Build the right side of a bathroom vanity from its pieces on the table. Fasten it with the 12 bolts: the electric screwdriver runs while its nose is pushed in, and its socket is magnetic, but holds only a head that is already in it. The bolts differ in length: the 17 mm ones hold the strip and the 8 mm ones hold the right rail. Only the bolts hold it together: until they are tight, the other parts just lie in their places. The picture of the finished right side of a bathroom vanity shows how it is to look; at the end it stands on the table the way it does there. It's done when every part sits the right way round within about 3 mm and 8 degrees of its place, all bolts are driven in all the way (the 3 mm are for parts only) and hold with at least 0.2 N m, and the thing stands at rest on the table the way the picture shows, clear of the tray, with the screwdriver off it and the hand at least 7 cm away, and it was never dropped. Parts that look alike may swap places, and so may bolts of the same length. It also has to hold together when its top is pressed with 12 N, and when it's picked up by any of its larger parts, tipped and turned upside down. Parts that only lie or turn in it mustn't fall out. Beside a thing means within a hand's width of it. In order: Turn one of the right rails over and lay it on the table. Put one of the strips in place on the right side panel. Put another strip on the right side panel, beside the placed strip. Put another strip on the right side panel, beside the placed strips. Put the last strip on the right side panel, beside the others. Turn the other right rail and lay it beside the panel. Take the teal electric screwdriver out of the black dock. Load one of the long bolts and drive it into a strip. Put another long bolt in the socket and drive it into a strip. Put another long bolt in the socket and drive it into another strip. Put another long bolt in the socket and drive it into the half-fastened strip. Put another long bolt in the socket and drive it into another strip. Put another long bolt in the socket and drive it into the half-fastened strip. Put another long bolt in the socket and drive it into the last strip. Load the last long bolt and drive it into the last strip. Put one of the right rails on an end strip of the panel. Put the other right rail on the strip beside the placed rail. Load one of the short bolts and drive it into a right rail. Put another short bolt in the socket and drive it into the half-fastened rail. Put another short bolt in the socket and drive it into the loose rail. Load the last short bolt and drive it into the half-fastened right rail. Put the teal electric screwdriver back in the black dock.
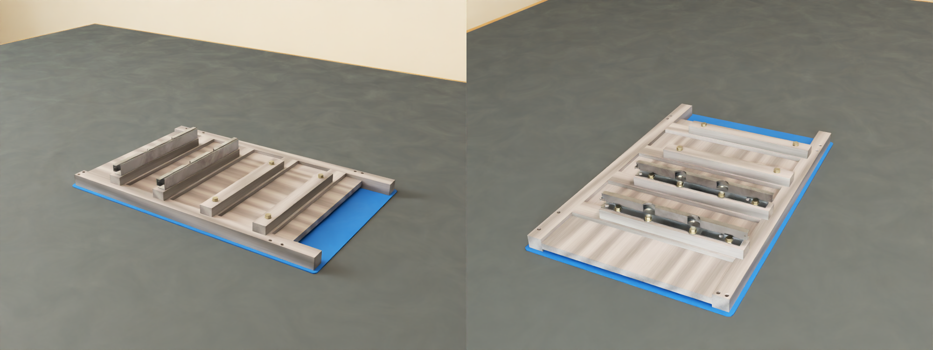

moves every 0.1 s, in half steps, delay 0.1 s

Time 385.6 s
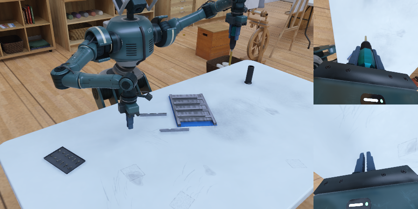C530 R471683509501600500544499410007e399635532 L604622639501600500556500417033e581598704

R403498456500484500500 L416500431
R402500454500482500500 L416500431e496462458
R404502453500482500500 L415500432498502501500
R402502454500482500500 L414500435
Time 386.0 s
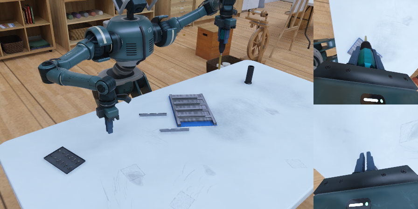C530 R450683499501600500555500417007e385631538 L586623625501600501555500417033e580591697

R401504452500482500500 L416502434e489460443
R400504451498482501500 L415504432
R400506451498482501500 L413502433
R402506449500482500500 L414502435500502500500e478460429
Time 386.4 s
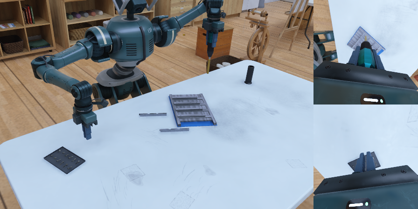C530 R429684489501600500566500425007e377629543 L568624611501600500554499416033e578583685

R403506448500482500500 L413504433
R409508450498482501500 L412504432
R417512455498482501500 L415504432e467470422
R429520463499486503500 L419504435
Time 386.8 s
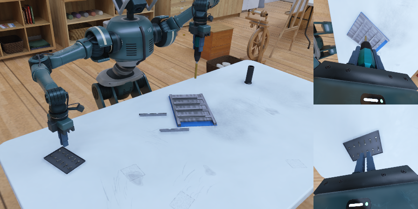C530 R408685478501600500575499434007e374628545 L550625597501600500553499415033e573576669

R447530474501490502500 L417504436498502501500
R467536485500494500500 L417506436e452482424
R486534492 L415504437
R496524500 L424502443
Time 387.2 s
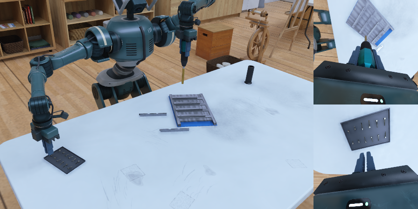C530 R397691472501600500580500440007e376630544 L532627583501600500553500415033e564571652

R500514500 L439502453
L459502466
L477500481
L490498492
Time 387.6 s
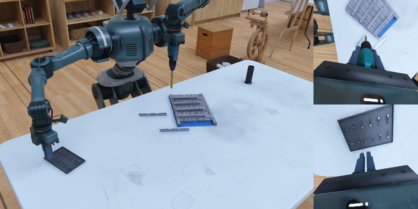C530 R396694472501600500580500441007e376631544 L519628573501600500553499415033e556570640

hold
R500500500
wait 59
R504502500500498500500
R514504501500494500500
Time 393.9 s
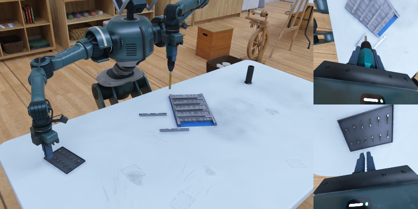C530 R396694472500600500580500440007e376631544 L517628572501600499553499415033e555570639

R526514501500490500500
R539528500500486500500
R542534500500486500500
R531526500500490500500
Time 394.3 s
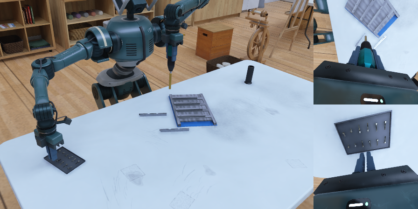C530 R401697472500600500584500446007e378632543 L517628572501600499553499415033e555570639

R516514500500494500500
hold
hold
hold
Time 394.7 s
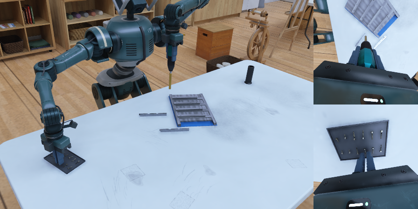C530 R406701472500600500587500451007e380634541 L517628572501600499553499415033e555570639

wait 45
R500502500
R499510498
R499514498500498500500
R500512500
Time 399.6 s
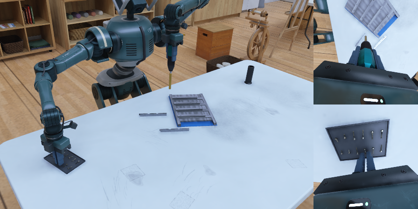C530 R406703471500600500587500451007e380634541 L517628572501600499553499415033e555570639

R500508500
R502508499
R502506499
hold
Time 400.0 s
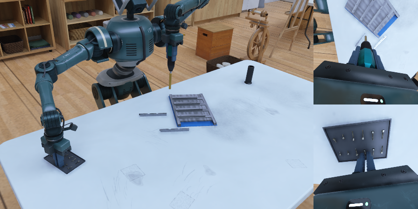C530 R406704471500600500587500451007e381635541 L517628572501600499553499415033e555570639

R501502502500500500493
hold
hold
hold
hold
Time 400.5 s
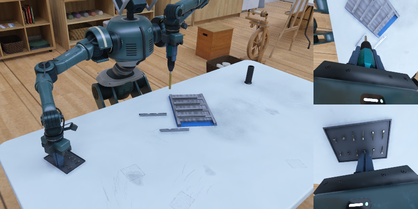C530 R406704472500600500587500451002e381635541 L517628572501600499553499415033e555570639

hold
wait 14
R500494500
R500482500
R505460504502500499500
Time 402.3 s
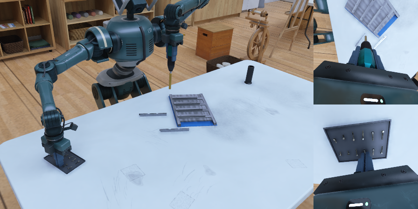C530 R406704472500600500587500451002e381635541 L517628572501600499553499415033e555570639

R512444512504500500500
R531450533513498499500
R554464554523494495500
R573474570531492493500
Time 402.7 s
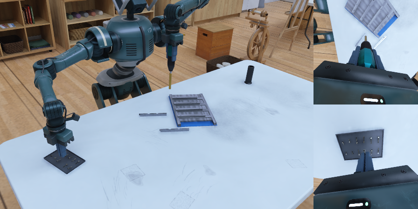C530 R410694476501600507588502452002e380632541 L517628572501600499553499415033e555570639

R583478579534492491500e519498489
R589480582534494491500
R589482582534494491500
R589484582535492488500
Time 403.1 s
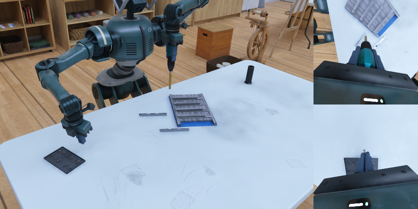C530 R430689495506594533591508459002e384633539 L517628572501600499553499415033e555569639

R587484578535492488500
R585486579535494488500
R585488579535494488500
R584488580535494488500e534516487
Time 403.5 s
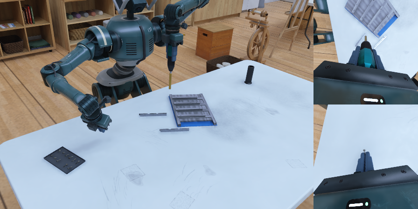C530 R446686510511584553593510465002e389635536 L517628572501600499553499415033e555570639

R584488580535494488500
R585490579532496488500
R586492581534496487500
R584492580534496487500
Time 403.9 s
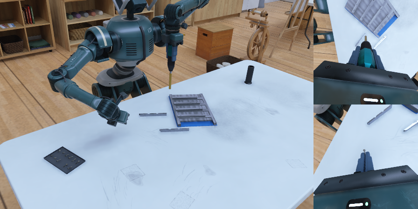C530 R465684527515568572595509472002e397640534 L517628572501600499553499415033e555570639

R579494576534496487500
R580494575533496485500
R586494577531498486500e551534500
R585498575531498486500
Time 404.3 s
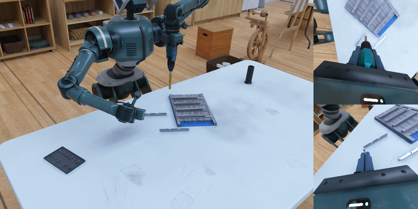C530 R482682544518546587597506477002e406648533 L517628572501600499553499415033e555570639

R583502571531498486500
R577504566529498487500
R568500559528500488500
R554500547523500491500
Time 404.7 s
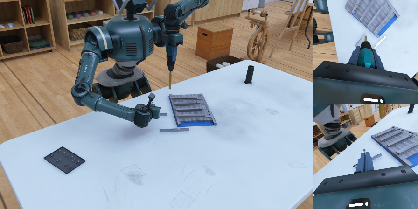C530 R499682559519524595598501480002e419657535 L517628572501600499553499415033e555570639

R540502535515500493500
R524500521509500495500
R512500509
R504500502
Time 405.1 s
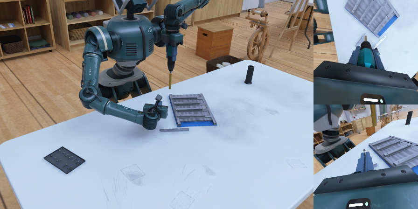C530 R507682565520512597598499480002e427662538 L517628572501600499553499415033e555570639

hold
hold
R500500500
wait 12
L495498496
L485496490
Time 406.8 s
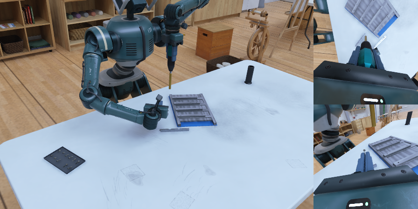C530 R507682565520513597598499480002e427662538 L517628572501600499553499415033e555570639

L473502482
L459514471e466502467
L458526469
L470528478
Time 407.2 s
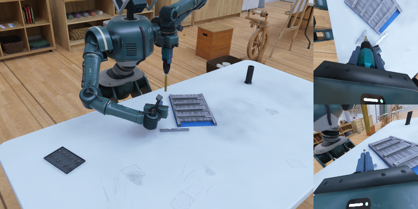C530 R507683565520513597598499480002e427663538 L511630568501600500553499415033e551570634

L487526489
L496522498
L499514498
L500506500
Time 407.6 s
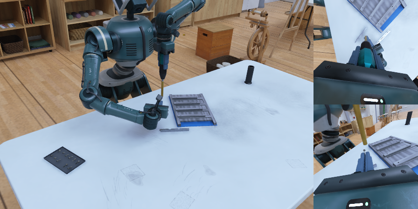C530 R507682565520513597598499480002e427663538 L508636565501600499553499415033e548572630

hold
hold
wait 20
L499498498
L496500493
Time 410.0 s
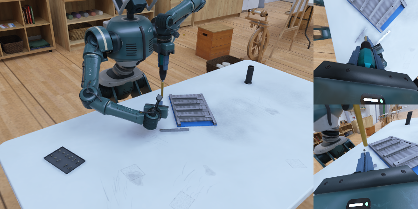C530 R507682565520513597598499480002e427663538 L508636565501600499553499415033e548573630

L492502491
L491502494
L492502495
R500498500 L493502497
